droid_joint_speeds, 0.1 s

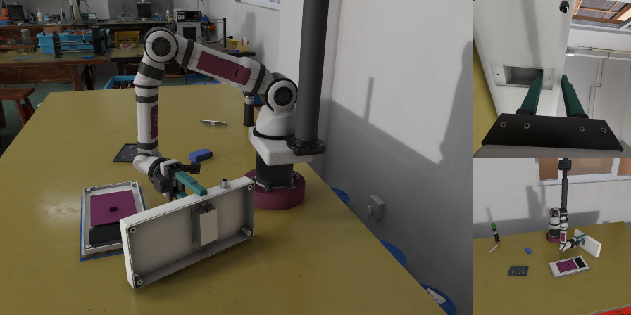R joints 1 61 115 29 112 -123, 227 219 893, -41 91 0, 0 0 100, 35. Camera 314 918 1303, -20 -89 -41, -97 22 0

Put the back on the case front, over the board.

[0.10, -0.42, 0.02, -0.21, -0.17, 0.28, 1.00]
